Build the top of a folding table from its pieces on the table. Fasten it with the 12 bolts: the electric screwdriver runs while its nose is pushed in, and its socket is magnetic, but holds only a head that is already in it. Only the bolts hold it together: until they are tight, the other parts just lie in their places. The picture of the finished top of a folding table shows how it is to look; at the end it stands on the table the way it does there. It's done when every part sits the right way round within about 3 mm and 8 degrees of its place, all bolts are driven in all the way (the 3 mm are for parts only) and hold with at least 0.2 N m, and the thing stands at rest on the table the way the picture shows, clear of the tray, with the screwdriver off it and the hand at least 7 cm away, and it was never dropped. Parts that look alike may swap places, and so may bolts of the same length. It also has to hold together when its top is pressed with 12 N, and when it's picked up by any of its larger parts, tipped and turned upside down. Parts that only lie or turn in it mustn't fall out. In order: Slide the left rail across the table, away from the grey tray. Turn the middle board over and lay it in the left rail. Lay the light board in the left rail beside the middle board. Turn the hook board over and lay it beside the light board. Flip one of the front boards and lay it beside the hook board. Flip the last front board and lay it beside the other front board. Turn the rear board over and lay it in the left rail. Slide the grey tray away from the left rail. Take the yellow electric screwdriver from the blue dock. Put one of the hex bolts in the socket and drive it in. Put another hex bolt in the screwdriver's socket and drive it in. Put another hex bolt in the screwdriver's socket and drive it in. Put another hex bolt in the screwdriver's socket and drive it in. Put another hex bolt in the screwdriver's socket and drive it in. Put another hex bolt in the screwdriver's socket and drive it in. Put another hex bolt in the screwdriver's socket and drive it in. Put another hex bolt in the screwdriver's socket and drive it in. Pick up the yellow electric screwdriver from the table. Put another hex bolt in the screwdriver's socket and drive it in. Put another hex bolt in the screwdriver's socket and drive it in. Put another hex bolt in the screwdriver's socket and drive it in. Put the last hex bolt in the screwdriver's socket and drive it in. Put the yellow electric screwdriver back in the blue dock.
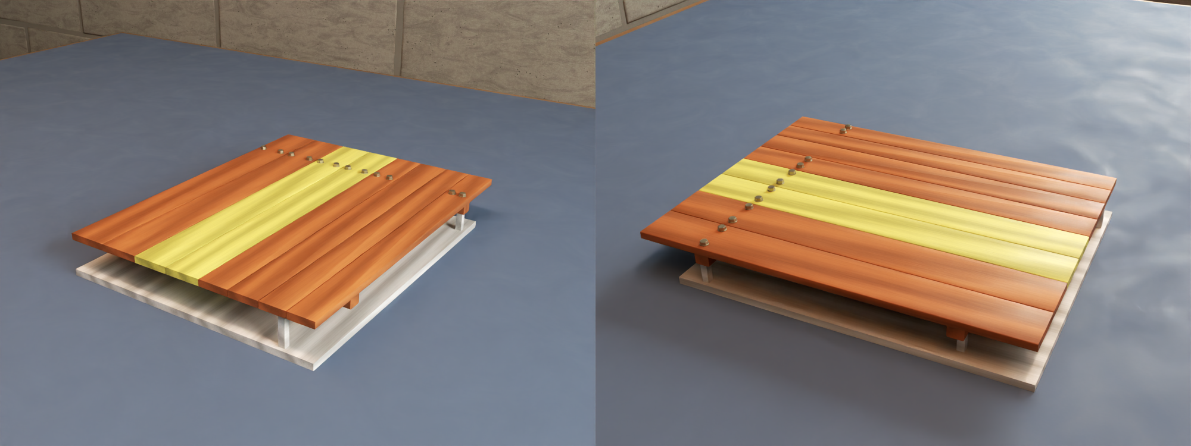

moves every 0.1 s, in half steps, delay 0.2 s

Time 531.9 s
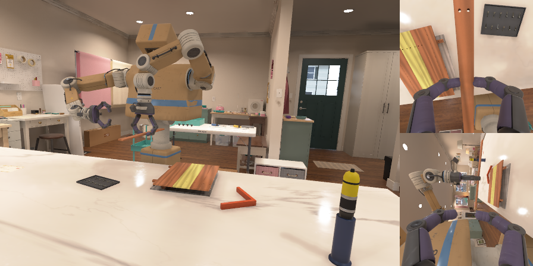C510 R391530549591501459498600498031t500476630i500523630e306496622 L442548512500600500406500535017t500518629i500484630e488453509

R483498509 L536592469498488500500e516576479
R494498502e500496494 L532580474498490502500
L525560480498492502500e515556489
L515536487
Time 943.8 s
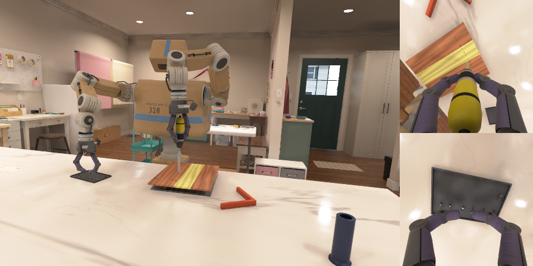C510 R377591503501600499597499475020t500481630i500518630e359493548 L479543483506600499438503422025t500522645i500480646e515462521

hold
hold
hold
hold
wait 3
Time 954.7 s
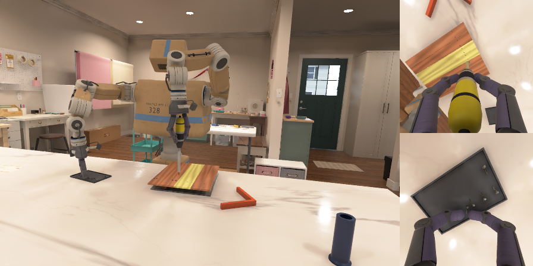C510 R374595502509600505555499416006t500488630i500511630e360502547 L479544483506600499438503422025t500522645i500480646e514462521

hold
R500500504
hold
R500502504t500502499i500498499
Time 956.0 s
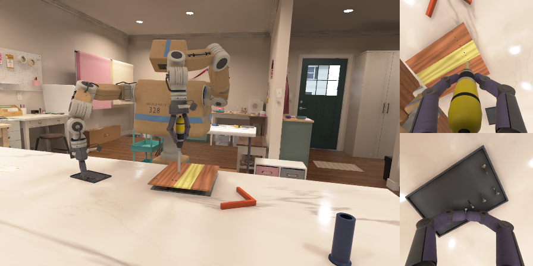C510 R375597502509600504555498417000t500492628i500506627e360504547 L479544483506600499438503422025t500522645i500480646e514462521

Ri500496499
hold
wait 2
Ri500497500
R498500506
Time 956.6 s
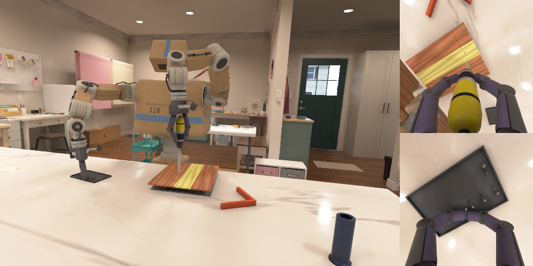C510 R375597502509600504555498416000t500492628i500506627e360504547 L479544483506600499438503422025t500522645i500480646e514462521

R498496506t500502499i500498501
R500490506
R500486504i500497500
R500484504t500502499
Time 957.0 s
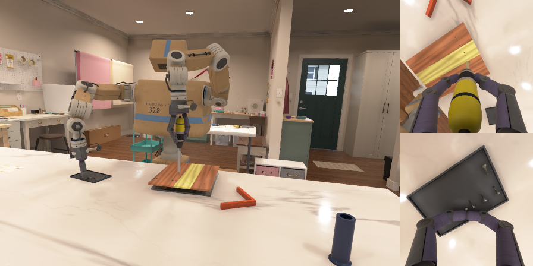C510 R374596502509600504555499416000t500492629i500507628e360504547 L479544483506600499438503422025t500522645i500480646e514462521

R500488504
hold
R500496504t500503499
hold
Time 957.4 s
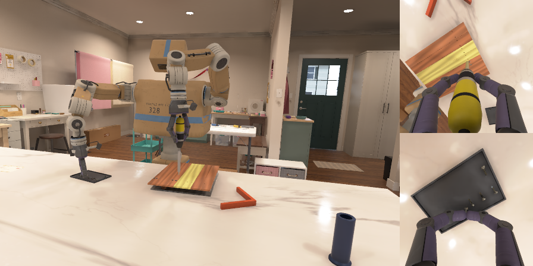C510 R374594502509600504555499416000t500492629i500506629e360502547 L479543483506600499438503422025t500522645i500480646e514462521

hold
Ri500496498
hold
hold
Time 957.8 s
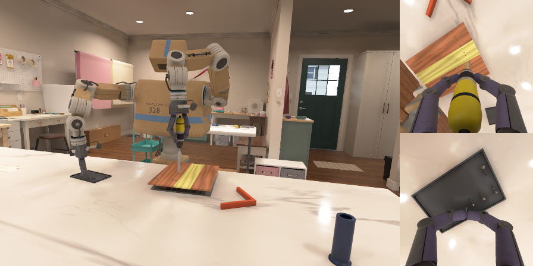C510 R374594502509600505555499416000t500492630i500507630e360502547 L479544483506600499438503422025t500522645i500480646e514462521

hold
hold
hold
hold
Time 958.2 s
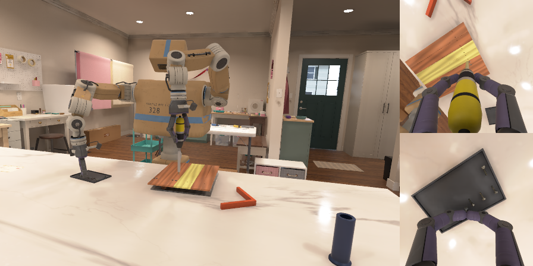C510 R374594502509600505555499416000t500492630i500507629e360502547 L479544483506600499438503422025t500522645i500480646e514462521

hold
hold
hold
hold
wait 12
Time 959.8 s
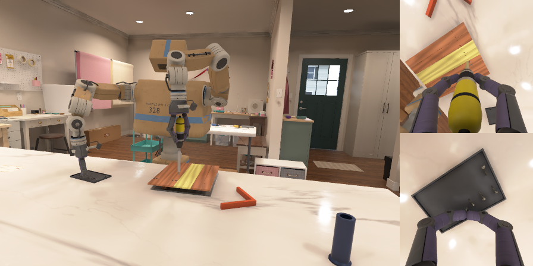C510 R374594502509600505555499416000t500492630i500507629e360502547 L479544483506600499438503422025t500522645i500480646e514462521

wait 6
L502498504
L502504502
L504512500
L504518498
L504518500
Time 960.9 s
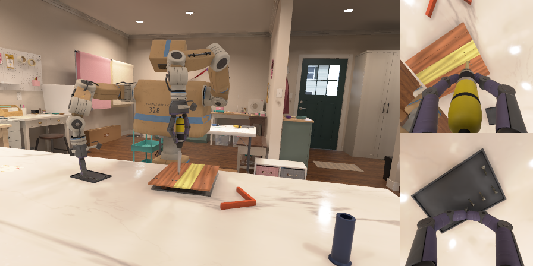C510 R374594502509600505555499416000t500492630i500507629e360502547 L479544483506600499438503422025t500522645i500480646e515462521

L502512500
L502504502
L500502504
hold
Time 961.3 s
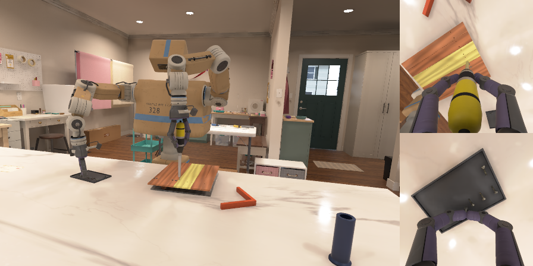C510 R374594502509600505555499416000t500492630i500507629e360502547 L480548482506600499438503422025t500522645i500480646e515464519

hold
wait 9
L502498502
L502500502
L500500502
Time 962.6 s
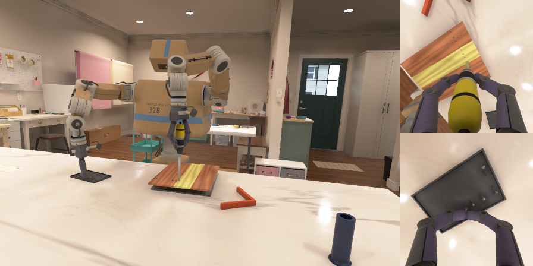C510 R374594502509600505555499416000t500492630i500507629e360502547 L480549482506600499438503422025t500521645i500480646e515465519

L500498502
hold
L502498504
hold
hold
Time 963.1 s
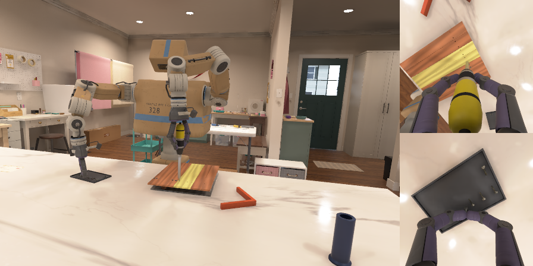C510 R374594502509600505555499416000t500492630i500507629e360502547 L480550482506600499438503422025t500522645i500480646e515465519

L502496504
hold
L500496504t500478491
L500498504
L500498504
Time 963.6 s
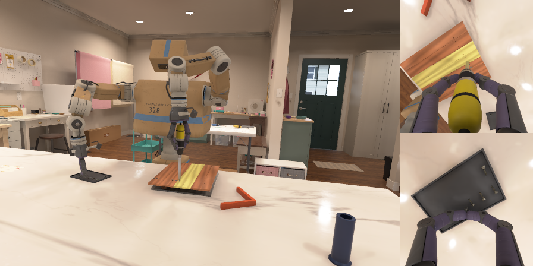C510 R374594502509600505555499416000t500492630i500507629e360502547 L480550482506600499438503422025t500522645i500480646e515465519

hold
L498496502
hold
L502498502
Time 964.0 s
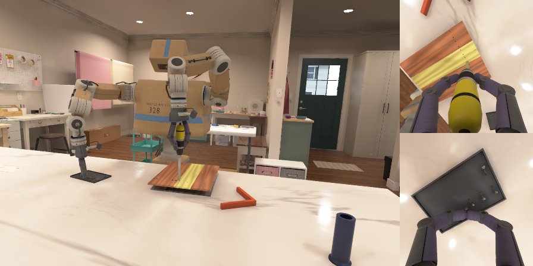C510 R374594502509600505555499416000t500492630i500507629e360502547 L480550482506600499438503422025t500522645i500480646e515465518

hold
L504498502
hold
hold
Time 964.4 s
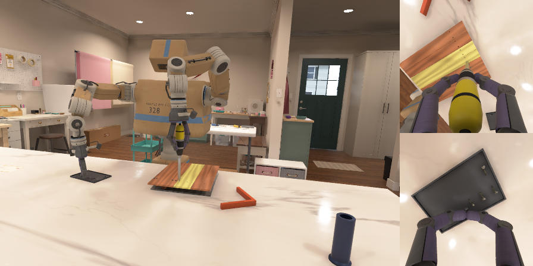C510 R374594502509600505555499416000t500492630i500507629e360502547 L480551482506600499438503422025t500522645i500480646e515465518

L500498504
hold
hold
hold
hold
